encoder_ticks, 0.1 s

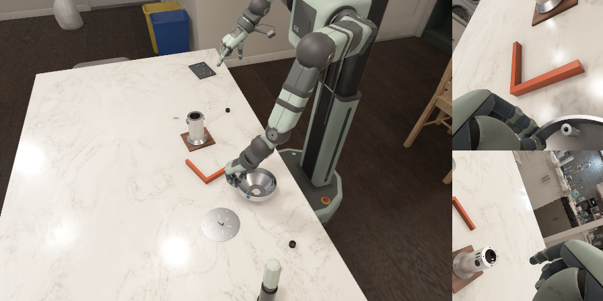R joints 140 1 70 125 65 8 9, 412 18 1067, 14 -15 -98, 93 36 7, 61, tips 13 -11 103, 13 89 104, 5 37 63, -8 34 55. L joints 111 32 -6 90 -22 -5 -63, 492 345 807, -11 7 -99, -82 55 13, 0, tips 13 -34 103, 17 -43 105, 5 -42 105, -11 -38 101. Torso joints 764. Base. Camera 733 978 1613, -22 -68 -70, -95 31 -1
3637,2064,2842,3474,2784,2144,2148,61,13,-11,103,13,89,104,5,37,63,-8,34,55,3313,2417,1975,3073,1802,1991,1337,0,13,-34,103,17,-43,105,5,-42,105,-11,-38,101,764,0,0,2048

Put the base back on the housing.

3637,2064,2842,3474,2784,2144,2148,61,13,-11,103,13,89,104,5,37,63,-8,34,55,3315,2411,1975,3074,1810,1991,1344,0,17,-64,86,16,-24,95,4,-32,99,-10,-35,100,764,0,0,2048
